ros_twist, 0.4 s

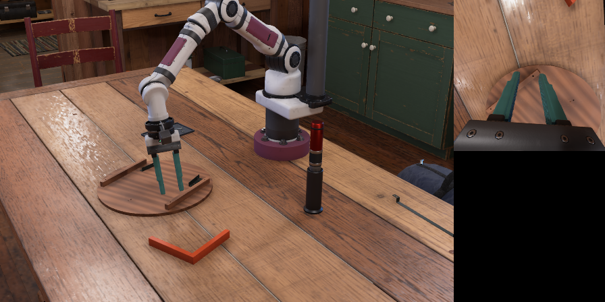R 446 163 828, -5 16 -99, 93 -35 -11, 34. Camera 964 1347 1509, -45 -79 -41, -86 50 -2

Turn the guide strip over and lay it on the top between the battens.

twist: {linear: {x: -0.120, y: 0.196, z: -0.010}, angular: {x: 0.17, y: 0.04, z: 0.70}}
gripper: {position: 0.034}
